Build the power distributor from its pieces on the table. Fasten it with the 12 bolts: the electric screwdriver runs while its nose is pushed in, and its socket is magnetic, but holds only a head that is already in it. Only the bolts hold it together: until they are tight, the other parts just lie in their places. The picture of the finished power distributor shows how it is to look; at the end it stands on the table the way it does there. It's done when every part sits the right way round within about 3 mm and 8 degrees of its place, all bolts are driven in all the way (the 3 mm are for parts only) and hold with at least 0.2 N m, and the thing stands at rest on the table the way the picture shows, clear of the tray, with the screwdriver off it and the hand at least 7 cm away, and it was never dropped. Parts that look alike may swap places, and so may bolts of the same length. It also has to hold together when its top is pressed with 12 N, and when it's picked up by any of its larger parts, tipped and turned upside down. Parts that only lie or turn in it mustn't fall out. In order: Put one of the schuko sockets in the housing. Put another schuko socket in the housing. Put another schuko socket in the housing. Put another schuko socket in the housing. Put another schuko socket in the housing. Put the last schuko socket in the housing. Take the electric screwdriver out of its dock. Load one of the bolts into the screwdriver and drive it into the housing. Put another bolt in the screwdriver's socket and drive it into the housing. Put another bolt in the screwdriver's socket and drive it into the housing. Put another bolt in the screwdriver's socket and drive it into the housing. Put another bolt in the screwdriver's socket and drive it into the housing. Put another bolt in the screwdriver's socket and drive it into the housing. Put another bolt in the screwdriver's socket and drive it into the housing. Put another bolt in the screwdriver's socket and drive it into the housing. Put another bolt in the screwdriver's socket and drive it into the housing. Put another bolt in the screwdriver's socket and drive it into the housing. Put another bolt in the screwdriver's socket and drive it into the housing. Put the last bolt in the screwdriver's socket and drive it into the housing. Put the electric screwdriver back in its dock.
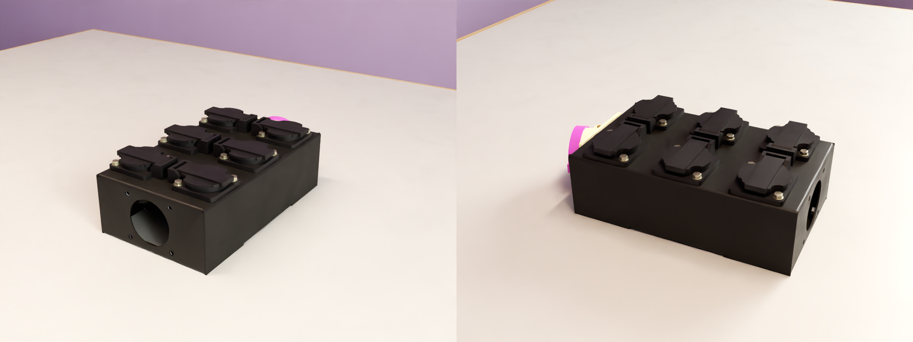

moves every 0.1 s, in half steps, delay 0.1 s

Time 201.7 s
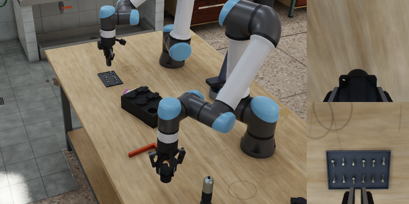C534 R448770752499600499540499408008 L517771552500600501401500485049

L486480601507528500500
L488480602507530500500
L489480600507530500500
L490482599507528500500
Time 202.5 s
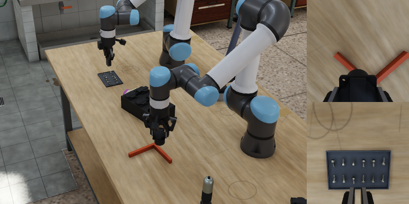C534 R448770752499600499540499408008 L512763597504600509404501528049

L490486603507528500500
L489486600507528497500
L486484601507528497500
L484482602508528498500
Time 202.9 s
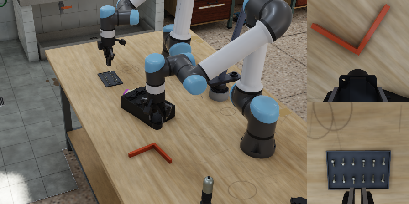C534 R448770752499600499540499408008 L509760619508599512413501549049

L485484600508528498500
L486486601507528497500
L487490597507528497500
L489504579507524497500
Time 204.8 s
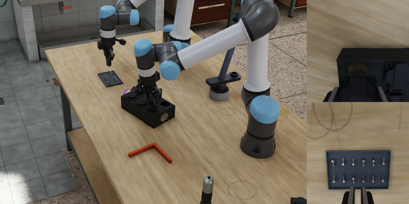C534 R448770752499600499540499408008 L505762652515598515432499573049

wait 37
L500502500
L500506500
L500508500
L498510499
L498510499
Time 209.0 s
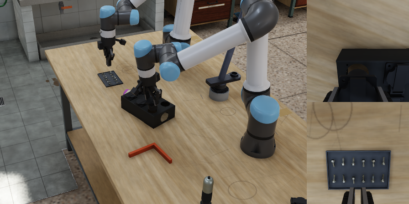C534 R448770752499600499540499408008 L505763651515598515432499573049

L500510500
L500510500
L498510499
L499506497
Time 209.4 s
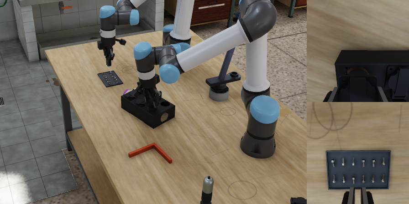C534 R448770752499600499540499408008 L505766651515598515432499573049

L498502496
L497500498
L495500497
L497500498497500501500
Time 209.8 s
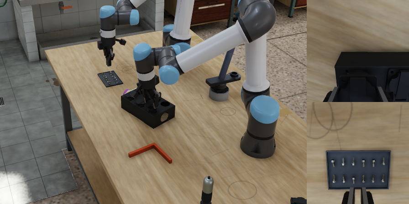C534 R448770752499600499540499408008 L504766651515598515432499574049

L498500499493500507500
L503502502490500512500
L503502502488500514500
L502504504490500512500
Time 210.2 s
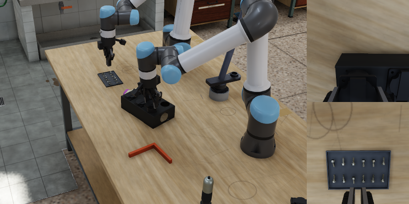C534 R448770752499600499540499408008 L505767651508599509432499574049

L502506504489500510500
L503506502491500511500
L503506502493500507500
L503508502495500504500
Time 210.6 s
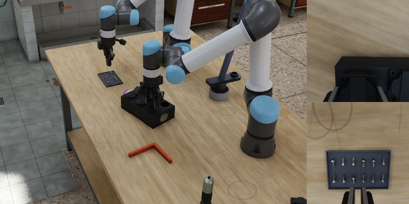C534 R448770752499600499540499408008 L505768652501600502432500574049

L503510502498500503500
L503510502
L503510502
L503510502
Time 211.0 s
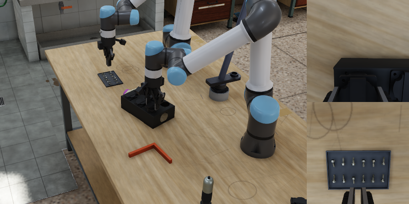C534 R448770752499600499540499408008 L505770652499600500432499574049

L502510501
L502512501
L502512501
L502510501
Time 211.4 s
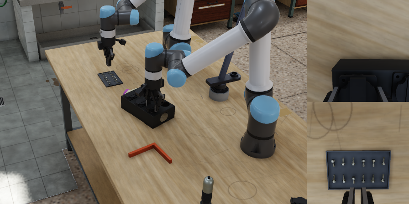C534 R448770752499600499540499408008 L505772652499600501432499574049

L502510501
L502512501
L502510501
L502508501
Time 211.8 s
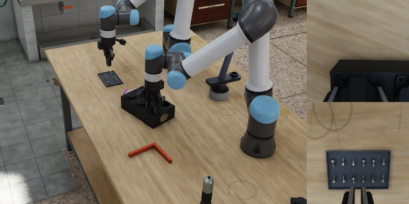C534 R448770752499600499540499408008 L505774652499600501432499574049

L502506501
L500500500500500500500
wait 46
L500500500500500500514
L500500500500500500509
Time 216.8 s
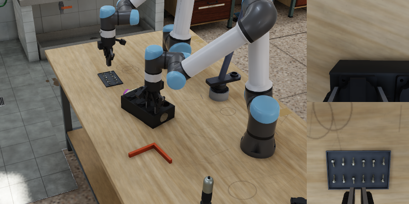C534 R448770752499600499540499408008 L505774652500600500432499574049

hold
hold
hold
hold
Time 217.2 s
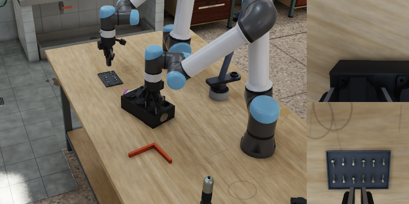C534 R448770752499600499540499408008 L505774652500600500432499574058

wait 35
L500494500
L500476500
L501458496
L503444488500502500500
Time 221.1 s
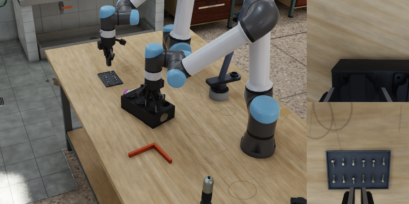C534 R448770752499600499540499408008 L505769652499600500432499574058

L511446469500506500500
L524466434500510500500
L535486406499514497500
L540496399499516497500
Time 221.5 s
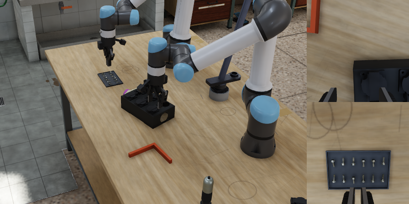C534 R448770752499600498540499408008 L510762639499600501438499578058

L542496399498516499500
L547496406498516499500
L553496408498516499500
L558498411498516499500
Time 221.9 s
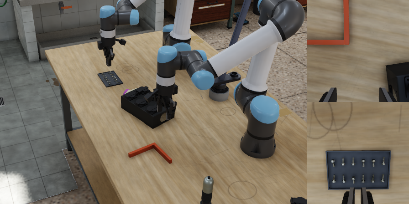C534 R448770752499600498540499408008 L520760617499600501448498585058

L562502416498516499500
L566502417497516498500
L568500418497516498500
L572500418498516499500
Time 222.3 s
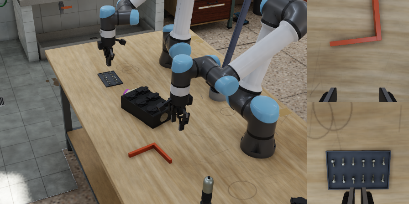C534 R448770752499600498540499408008 L534761599499600501459499591058

L574502419498516499506
L575502422497516498500
L574500424497514498500
L578498424499514497500
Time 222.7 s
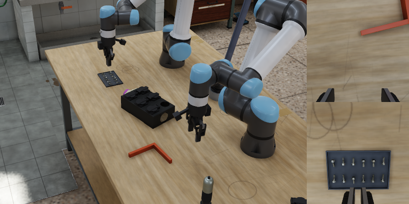C534 R448770752499600498540499408008 L551761582498600501470499595064

L577494426499516497500
L575496425498516496500
L575498422497514498500
L576498423499514497500
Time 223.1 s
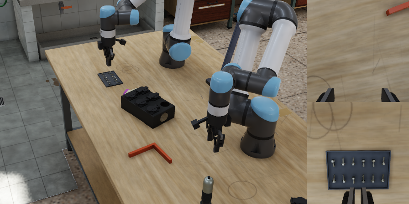C534 R448770752499600498540499408008 L567760566499600500481499598064

L577500426499516497500
L579504427499516497500
L582506429498514499500
L581508431498514499500
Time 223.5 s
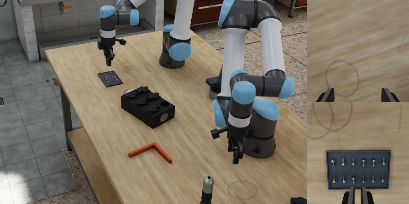C534 R448770752499600498540499408008 L584760550499600501493499600064

L585512432499514497500
L588512435499514497500
L590512439497514498500
L593516441497514498500
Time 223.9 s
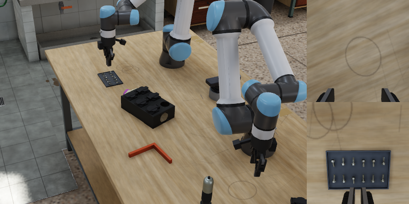C534 R448770752499600498540499408008 L603763537499600501504499600064

L595518445498514499500
L595520450499512497500
L597520451499512497500
L597520451498512499500
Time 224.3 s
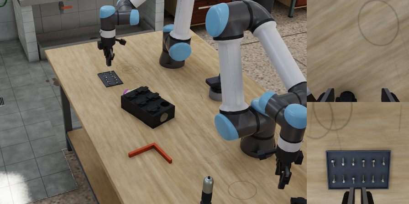C534 R448770752499600498540499408008 L624767525499600501514499599064

L582518458498512499500
L561514468499508497500
L539508480499504497500
L518504490497502498500
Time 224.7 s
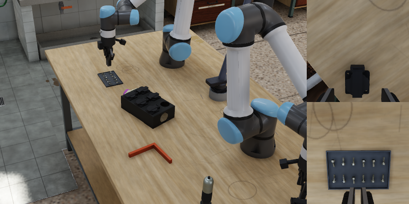C534 R448770752499600498540499408008 L637770518499600501520499598064

hold
hold
hold
hold
hold
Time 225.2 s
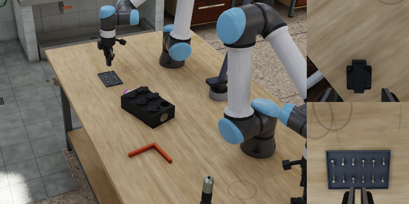C534 R448770752499600499540499408008 L638770518500600500520500598064

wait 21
L500500500
L500510500
L502522501
L503534502
L503538502
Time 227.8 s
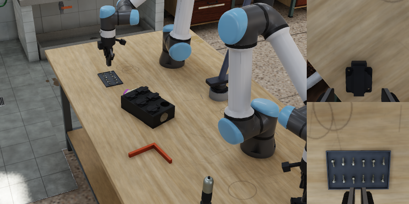C534 R448770752499600499540499408008 L638774518500600500520500598064

L502538501
L500530500
L499526502
L500522500
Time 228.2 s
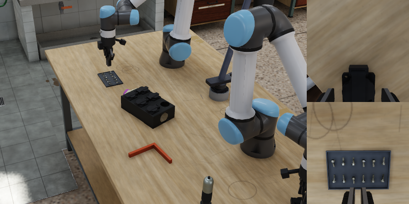C534 R448770752499600499540499408008 L638781519500600500520500598064

L500516500
L500510500
hold
L500502500500500500471
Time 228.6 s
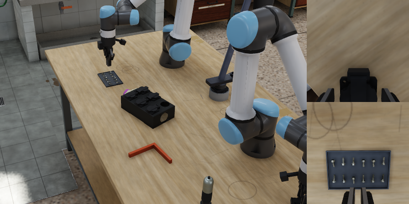C534 R448770752499600499540499408008 L639784518500600500520500598064

hold
hold
hold
hold
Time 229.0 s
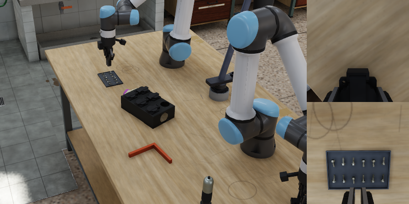C534 R448770752499600499540499408008 L639784518500600500520500598049

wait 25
L500500500
L499486502
L498468503
L490450505
L477440506502498501500
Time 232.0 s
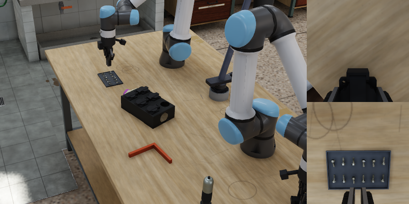C534 R448770752499600499540499408008 L638780519500600500520500598049

L451442513502496501500
L426454521502492501500
L410458527501492503500
L407464530502492504500
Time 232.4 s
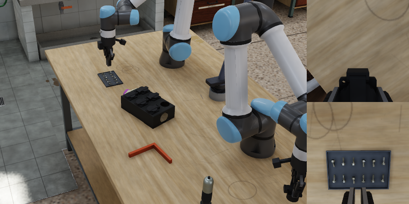C534 R448770752499600499540499408008 L626768523500600500516500599049

L407464530502490504500
L409464529502490504500
L410464532504490505500
L410464539504490505500
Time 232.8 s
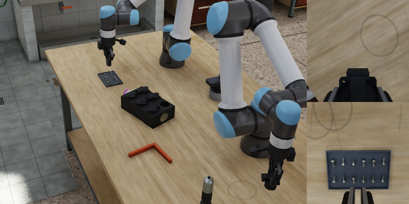C534 R448770752499600499540499408008 L606760529498600500509500600049

L411468542504490505500
L408470545503488502500
L412478550505488503500
L417482558505488503500
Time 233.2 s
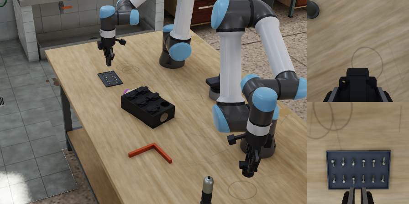C534 R448770752499600499540499408008 L586753539497600502501498600049

L421486563505488503500
L423488567506486502500
L426492569506486502500
L426494573506486502500
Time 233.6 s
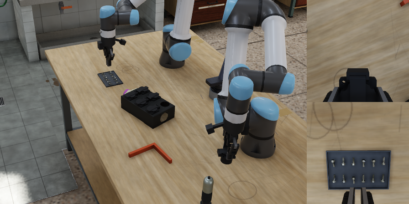C534 R448770752499600499540499408008 L569751553496600505491495599049

L427496579506486502500
L430498581506486499500
L432500578506486499500
L430498578508486498500
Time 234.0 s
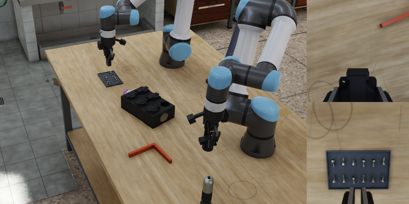C534 R448770752499600499540499408008 L554750570497600508480492598049

L431498577508486498500
L431498579507484497500
L433500580505484496500
L434500579505486496500
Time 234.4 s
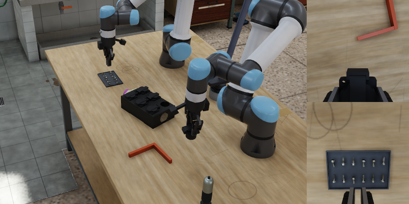C534 R448770752499600499540499408008 L539749587499599511469489594049

L439500579505486496500
L444502583505486496500
L445502588505484496500
L447502592504484493500
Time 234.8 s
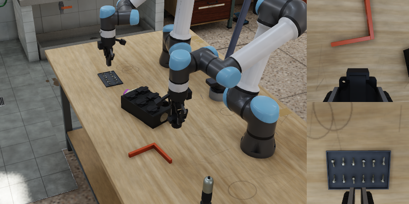C534 R448770752499600499540499408008 L526750605502599514458489590049

L455506595503486492500
L464508596503486492500
L475510596503486492500
L485510603503484492500
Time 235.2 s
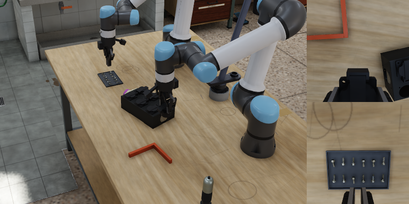C534 R448770752499600499540499408008 L518751625507599515448491585049

L495510602500486493500
L505510601500486493500
L511512600500486493500
L514514600500488493500
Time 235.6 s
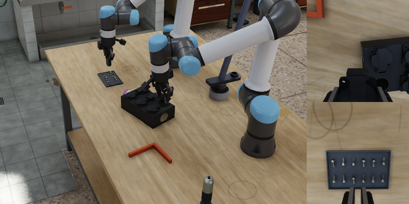C534 R448770752499600499540499408008 L517753647512598515439496579049

L511524586500490493500
L506534564501492496500
L503538535501496496500
L501530513501498498500
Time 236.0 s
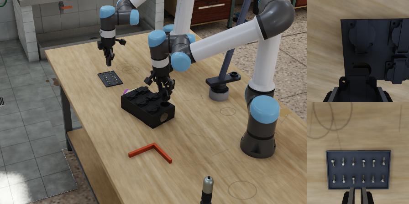C534 R448770752499600499540499408008 L520758664515598514433500575049

L499518502
hold
hold
hold
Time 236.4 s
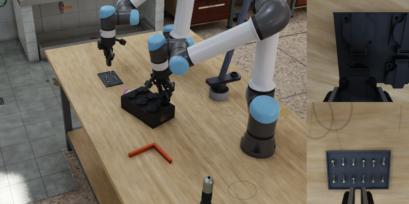C534 R448770752499600499540499408008 L520762664516598515433500574049

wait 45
L500502500
L500506500
L499510502
L499512502
L500512500
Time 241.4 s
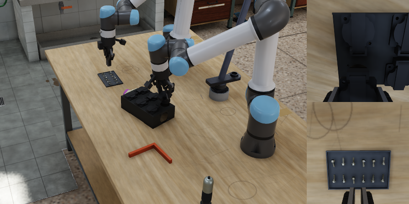C534 R448770752499600499540499408008 L519763665516598515433500574049

L498510499499500502500
L498510499
L498508499
L498504499
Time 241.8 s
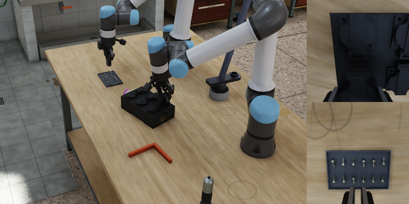C534 R448770752499600499540499408008 L519766664515598514433500574049

L497502498
L495502497
L496500495
L498500499498500503500
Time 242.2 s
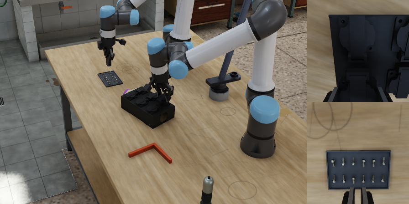C534 R448770752499600499540499408008 L519766664516598514433500574049

L500500500493500507500
L501502503490500512500
L502502504488500514500
L502504504488500514500
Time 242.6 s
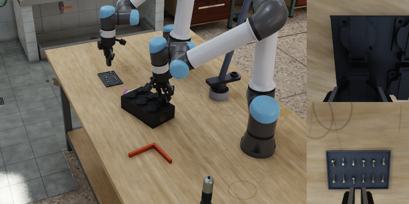C534 R448770752499600499540499408008 L519767664510599509433500574049

L502504504490500512500
L501504503492500509500
L501506503495500508500
L502508501496500507500
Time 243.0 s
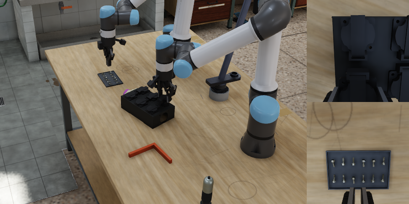C534 R448770752499600499540499408008 L520768665503600502433500574049

L503508502
L501510503
L502510501
L502510501
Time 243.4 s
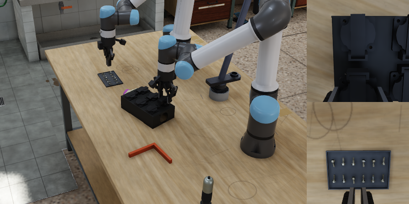C534 R448770752499600499540499408008 L520770665500600500433500574049

L502510501
L502512501
L502512501
L502512501
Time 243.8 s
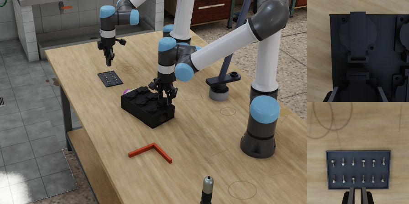C534 R448770752499600499540499408008 L520772665500600500433500574049

L502510501
L502510501
L502508501500500500500
L502508501
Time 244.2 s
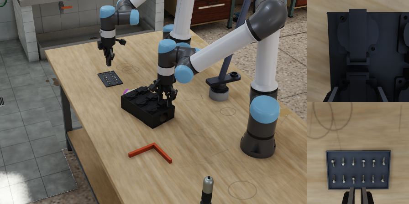C534 R448770752499600499540499408008 L520774665500600500433500574049

L502506501
L500500500
hold
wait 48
L500500500500500500515
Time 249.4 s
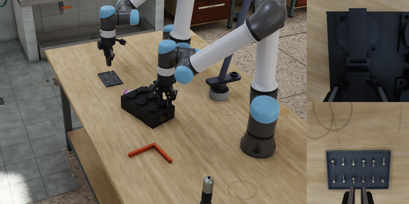C534 R448770752499600499540499408008 L520774665500600500433500574049

L500500500500500500509
hold
hold
hold
